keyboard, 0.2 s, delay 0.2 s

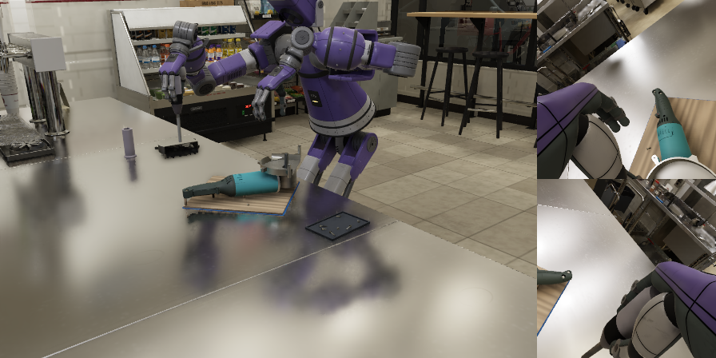R -303 294 1587, 0 100 -4, -40 -3 -92, 29, tips 15 23 124, 24 68 125, 7 68 125, -10 43 55. L -2 317 1419, 0 100 1, 82 0 57, 70, tips 15 -4 124, 21 -89 126, 4 -89 125, -12 -90 122. Base. Camera 572, -1 34 94, 100 2 0

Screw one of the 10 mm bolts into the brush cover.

R> x15 L> x1 B 0 0 1.8
